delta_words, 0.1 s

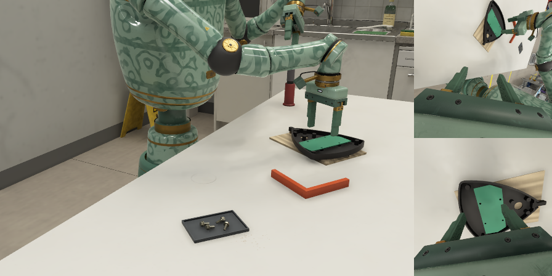R 322 375 1114, 0 100 1, -52 0 86, 78. L 292 193 1491, -17 75 -63, -45 -63 -63, 66. Base. Camera 455, 0 34 94, 100 0 0

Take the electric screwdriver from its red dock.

R right 0 L right 12 away 48 tipaway 13 cw 4 tipright 6 open 3
